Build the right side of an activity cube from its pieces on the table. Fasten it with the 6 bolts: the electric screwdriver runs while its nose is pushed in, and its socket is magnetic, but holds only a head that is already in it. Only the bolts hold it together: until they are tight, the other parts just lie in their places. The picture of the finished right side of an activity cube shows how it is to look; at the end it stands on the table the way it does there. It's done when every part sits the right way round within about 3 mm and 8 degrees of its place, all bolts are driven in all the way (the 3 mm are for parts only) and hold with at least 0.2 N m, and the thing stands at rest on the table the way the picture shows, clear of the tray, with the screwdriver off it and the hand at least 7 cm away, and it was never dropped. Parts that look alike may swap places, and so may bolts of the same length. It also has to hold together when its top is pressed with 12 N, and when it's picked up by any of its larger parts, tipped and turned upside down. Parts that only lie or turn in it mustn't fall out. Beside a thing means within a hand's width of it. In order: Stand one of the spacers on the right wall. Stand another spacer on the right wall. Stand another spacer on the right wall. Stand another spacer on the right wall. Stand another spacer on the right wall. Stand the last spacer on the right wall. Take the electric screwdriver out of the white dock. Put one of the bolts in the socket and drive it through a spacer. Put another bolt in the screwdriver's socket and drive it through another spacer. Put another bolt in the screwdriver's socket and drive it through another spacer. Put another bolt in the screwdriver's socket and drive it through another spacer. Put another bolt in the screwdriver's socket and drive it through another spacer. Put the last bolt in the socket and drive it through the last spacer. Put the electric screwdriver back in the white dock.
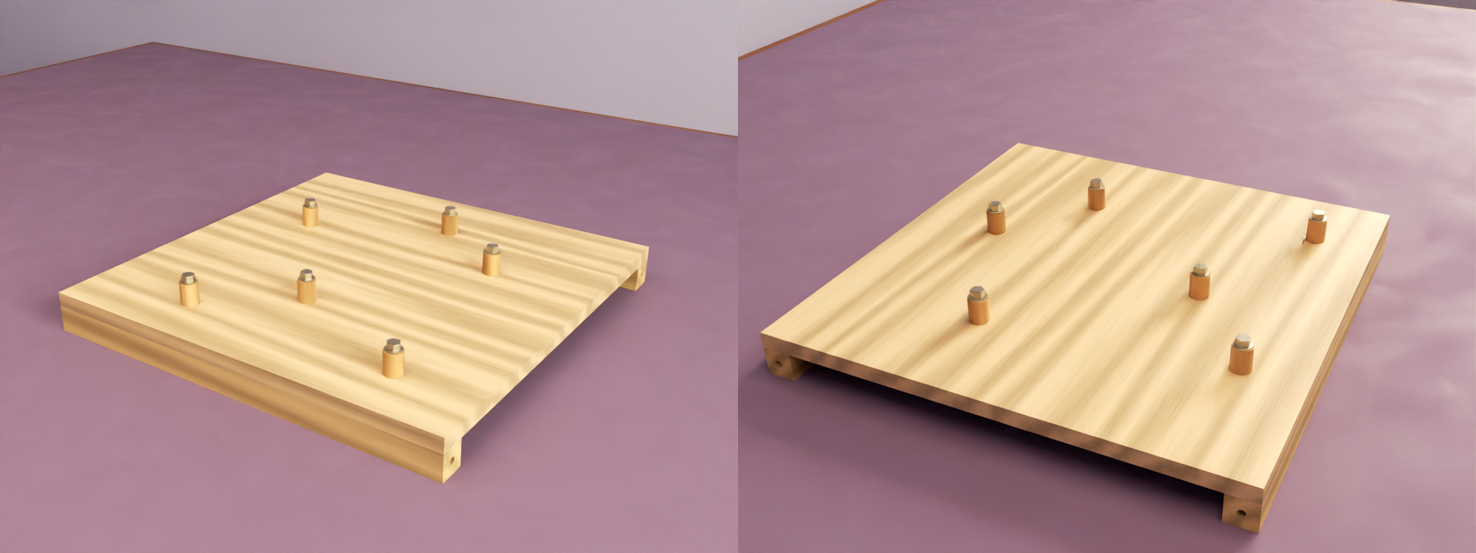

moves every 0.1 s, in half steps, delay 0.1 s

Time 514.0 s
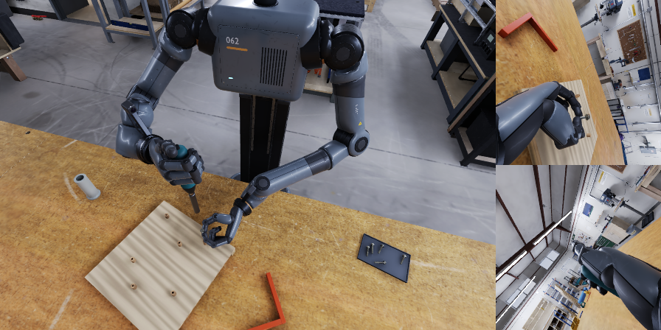C550 R480589326598479504502492400000t568594579i525550588m506545583r487542579e408633430 L466674323403489477483456588000t517461608i524448609m506456570r487459562e585644392

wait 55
R501504502499498503500
R500516504499490503500
R499526506501482502500 L500500500501500497500
R497532507501476502500
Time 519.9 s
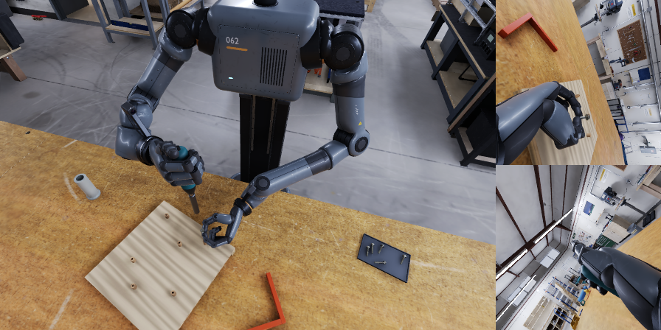C550 R480591327598480509507492401000t568594579i525550588m506545583r487542579e410635429 L466674323403490477483456588000t517461608i524448609m506456570r487459562e585644392

R498534508502472503500 L501500502501500497500
R498536511500466504500
R499538513500464504500 L501500502502500499500
R500540512500464504500 L500500500503500498500
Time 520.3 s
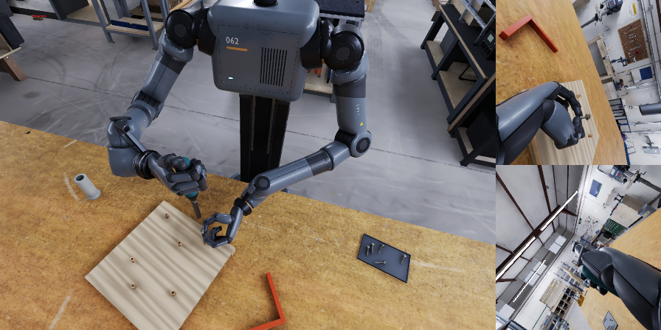C550 R479599330593481530529493405000t568594579i525550588m506545583r487541579e414636423 L466674323403492476482456588000t517461608i524448609m506456570r487459562e586643390

R499540510500464504500
R500542507499472503500 L501498502501500497500
R500542504499480503500
R501540502 L501498502501500497500
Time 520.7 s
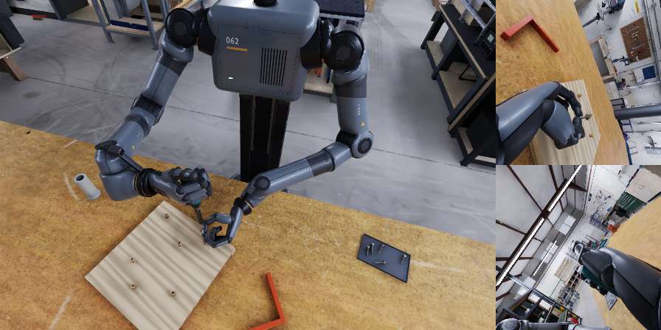C550 R479609332584482550550494414000t568594579i525550588m506545583r487541579e416635417 L466674323403494476481455587000t517461608i524448609m506456570r487459562e587643389

R503532501
R501524502
R501514502e497498499 L501500502
L501498502
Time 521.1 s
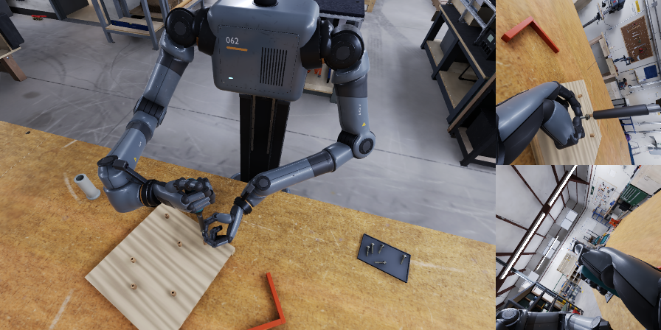C550 R479616333583482553553495415000t568594579i525550588m506545583r487541579e417636416 L466674323403495476481455587000t517461608i524448609m506456570r487459562e587642388

R500500500
hold
hold
hold
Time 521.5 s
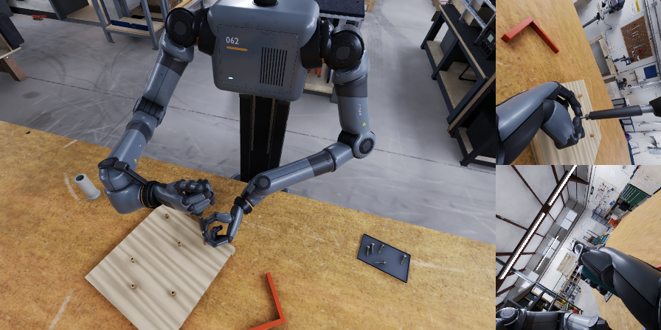C550 R479616332583482553553495415000t568594579i525550588m506545583r487541579e417636416 L466674323403495476481455587000t517461608i524448609m506456570r487459562e587642388

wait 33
L503496501
L506494501
hold
L501498502501498497500
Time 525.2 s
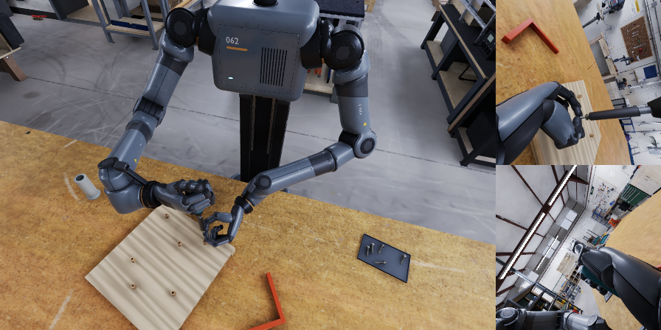C550 R479616332583482553553495415000t568594579i525550588m506545583r487541579e417636416 L467673323403495476481455587000t517461608i524448609m506456570r487459562e588642388

L500496500
L499494498500500500500
hold
L499496498
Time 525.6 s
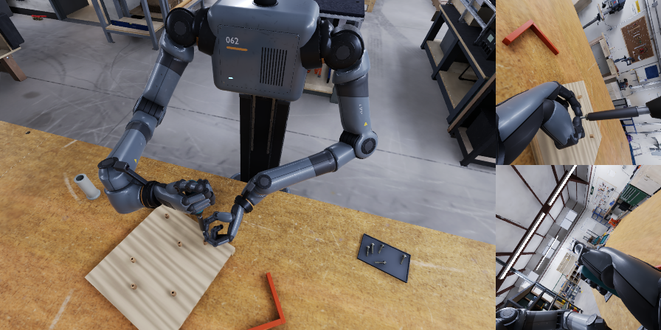C550 R479616332583482553553495415000t568594579i525550588m506545583r487541579e417636416 L467673323403496476480455587000t517461608i524448609m506456570r487459562e588641387

L502498499
L506498501
Ri500498495
L499500503
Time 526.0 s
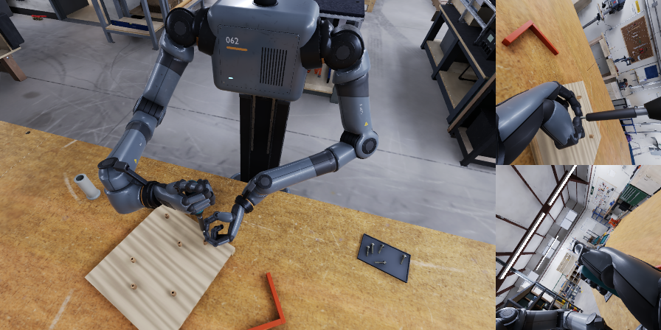C550 R479616332583482553553494415000t568594579i525550588m506545583r487541579e417636416 L467672323403496476480455587000t517462608i524449609m506456570r487459562e589641387

hold
L497502502
L497500499
hold
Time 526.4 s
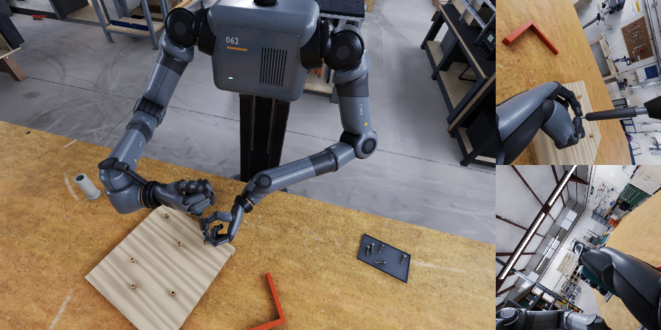C550 R479616332583482553553495415000t568594579i525549588m506545583r487541578e417636416 L466673323403496476480455587000t517462608i524449609m506456570r487459562e588641387

Rr500500495
L503500501
hold
hold
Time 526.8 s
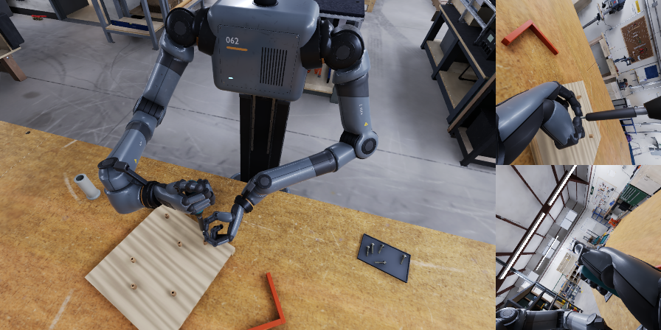C550 R479616332583482553553494415000t568594579i525549588m506545583r487541578e417636416 L467672323403496476480455587000t517462608i524449609m506456570r487459562e588641386

hold
Rr500500495
hold
hold
hold
hold
hold
hold
hold
hold
hold
Lt501497499
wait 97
Lt501498499i500503497
Lt500499500i500501499
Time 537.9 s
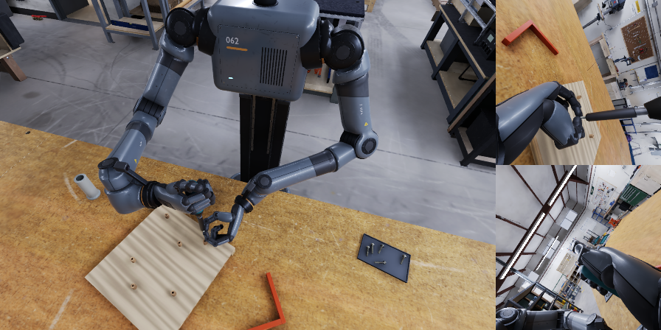C550 R479616332583482553553494415000t568594579i525549588m506545583r487541578e417636416 L467673323403496476480455587000t517462608i524449609m506456570r487459562e588641386

Lt500501500i500499500
Lt500502500i500499500
Lt500502500i500498500
Lt500503500i500497500
